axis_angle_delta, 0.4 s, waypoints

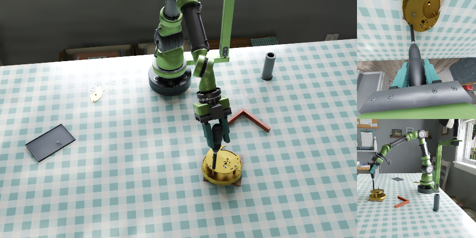R 483 97 980, 55 15 -82, -26 97 0, 39. Camera 1229 -98 1974, -64 7 -76, 11 99 0

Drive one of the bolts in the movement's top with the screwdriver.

position: 0.0 -0.3 0.0; rotation: 0.01 0.02 -1.00 12.9; gripper: 2.9
